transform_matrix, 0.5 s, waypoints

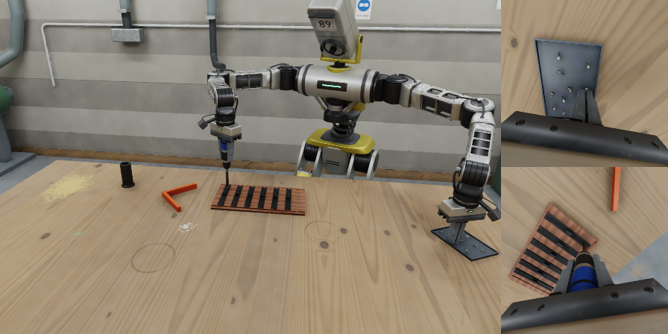R 502 -227 134, -1 1 -100, -26 -97 0, 32. L 436 506 15, -4 -3 -100, 65 -76 0, 2. Base. Camera 1491 453 623, -79 -46 -40, -51 86 1
right matrix: 0.965 -0.261 -0.010 0.502 -0.261 -0.965 0.007 -0.227 -0.011 -0.004 -1.000 0.134; gripper: 0.032
left matrix: 0.758 0.651 -0.042 0.436 0.650 -0.759 -0.032 0.506 -0.053 -0.003 -0.999 0.015; gripper: 0.002
base: 0.000 0.000 0.000

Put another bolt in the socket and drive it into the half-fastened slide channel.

right matrix: 0.966 -0.260 -0.007 0.501 -0.260 -0.966 0.000 -0.225 -0.007 0.002 -1.000 0.133; gripper: 0.022
left matrix: 0.759 0.650 -0.043 0.436 0.649 -0.760 -0.033 0.506 -0.054 -0.003 -0.999 0.014; gripper: 0.000
